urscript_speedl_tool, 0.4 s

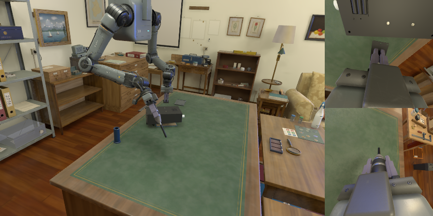R -7 473 993, 47 71 -53, -20 -49 -85, 37. L 59 589 1537, -1 100 -1, -100 -1 -2, 7. Base. Camera 750, 2 40 92, 100 -5 0

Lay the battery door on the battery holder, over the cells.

speedl(in_tool([0.000, 0.000, 0.000, 0.00, 0.00, 0.00]), a=5) # right
rq_move(181) # right
speedl(in_tool([0.185, -0.108, -0.028, 0.01, 0.01, -0.23]), a=5) # left
rq_move(255) # left
set_base([0.000, 0.000, 0.000])
